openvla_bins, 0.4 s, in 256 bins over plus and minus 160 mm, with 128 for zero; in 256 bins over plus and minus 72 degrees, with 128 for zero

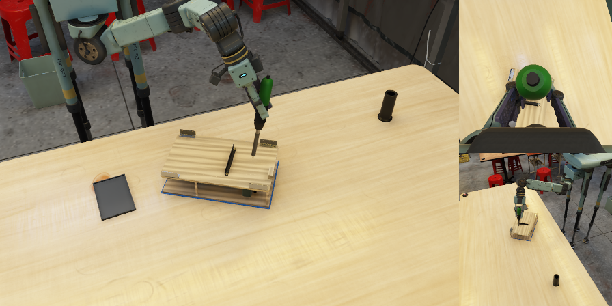R 84 -115 1139, 44 75 50, 1 55 -83, 30. Base. Camera 1713, -3 -73 -68

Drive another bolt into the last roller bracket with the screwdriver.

111 168 85 143 154 133 3 128 128 128
